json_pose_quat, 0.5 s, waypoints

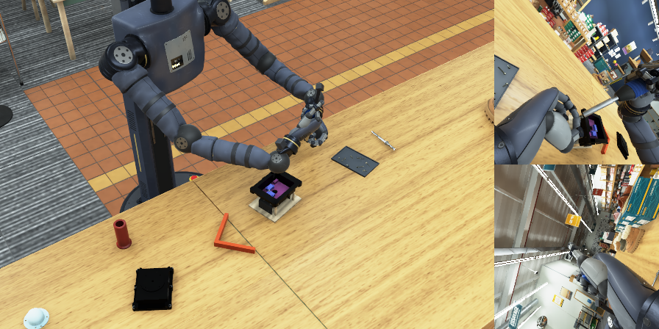R 598 86 345, -58 62 53, 78 60 15, 0, tips 70 92 79, 21 38 76, 5 31 68, -11 30 67, -28 41 75. L 587 115 140, -1 -99 -10, -97 -1 24, 0, tips 18 -39 106, 19 -52 107, 7 -45 63, -10 -43 56, -22 -42 51. Base. Camera 1418 -1171 1415, -48 56 -67, 76 65 -1
{"right": {"position": [0.598, 0.086, 0.345], "rotation": [0.768, -0.156, -0.461, -0.416], "gripper": 0.000, "thumb": [0.070, 0.092, 0.079], "index": [0.021, 0.038, 0.076], "middle": [0.005, 0.031, 0.068], "ring": [-0.011, 0.030, 0.067], "little": [-0.028, 0.041, 0.075]}, "left": {"position": [0.587, 0.115, 0.140], "rotation": [0.529, 0.582, -0.462, 0.410], "gripper": 0.000, "thumb": [0.018, -0.039, 0.106], "index": [0.019, -0.052, 0.107], "middle": [0.007, -0.045, 0.063], "ring": [-0.010, -0.043, 0.056], "little": [-0.022, -0.042, 0.051]}, "base": [0.000, 0.000, 0.000]}

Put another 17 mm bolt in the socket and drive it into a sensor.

{"right": {"position": [0.598, 0.086, 0.346], "rotation": [0.767, -0.156, -0.463, -0.416], "thumb": [0.064, 0.095, 0.079], "index": [0.021, 0.038, 0.071], "middle": [0.006, 0.033, 0.062], "ring": [-0.011, 0.032, 0.062], "little": [-0.028, 0.041, 0.072]}, "left": {"position": [0.588, 0.114, 0.140], "rotation": [0.522, 0.584, -0.461, 0.417], "thumb": [0.019, -0.044, 0.102], "index": [0.020, -0.047, 0.106], "little": [-0.021, -0.042, 0.051]}}
